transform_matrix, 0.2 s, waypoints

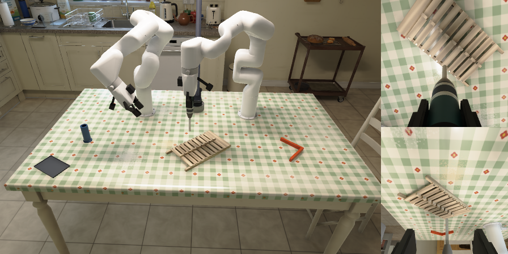R 416 -284 239, -2 58 -81, -100 -3 0, 62. L 398 -29 280, 1 1 -100, 99 -15 0, 34. Camera 1507 12 891, -82 -3 -57, -4 100 1
right matrix: 0.029 -0.999 -0.019 0.416 -0.814 -0.035 0.580 -0.284 -0.581 -0.002 -0.814 0.239; gripper: 0.062
left matrix: 0.149 0.989 0.005 0.398 0.989 -0.149 0.010 -0.029 0.011 0.003 -1.000 0.280; gripper: 0.034

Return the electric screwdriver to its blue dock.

right matrix: 0.023 -0.999 -0.027 0.415 -0.593 -0.036 0.804 -0.271 -0.805 -0.002 -0.594 0.226
left matrix: 0.037 0.999 0.002 0.406 0.999 -0.037 0.010 -0.037 0.010 0.002 -1.000 0.278; gripper: 0.000
